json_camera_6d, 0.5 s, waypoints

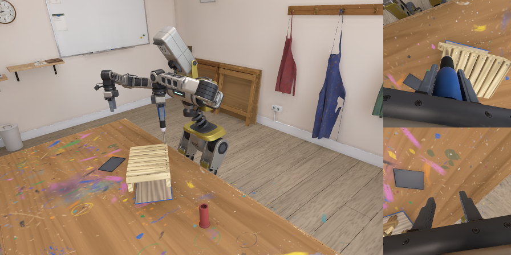R -484 -119 1715, 6 91 42, 0 -42 91, 46. L -150 -56 1413, 5 91 42, 13 41 -90, 36. Base. Camera 868, -6 -91 -42
{"right": {"position": [-0.484, -0.119, 1.715], "rotation": [-0.998, 0.054, 0.026, 0.001, -0.420, 0.907], "gripper": 0.046}, "left": {"position": [-0.150, -0.056, 1.413], "rotation": [0.990, -0.097, 0.102, 0.133, 0.406, -0.904], "gripper": 0.036}, "base": [0.000, 0.000, 0.000]}

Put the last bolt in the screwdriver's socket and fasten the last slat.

{"right": {"position": [-0.484, -0.118, 1.715], "rotation": [-0.998, 0.054, 0.026, 0.001, -0.421, 0.907], "gripper": 0.046}, "left": {"position": [-0.150, -0.053, 1.414], "rotation": [0.990, -0.099, 0.099, 0.131, 0.409, -0.903], "gripper": 0.026}, "base": [0.000, 0.000, 0.000]}
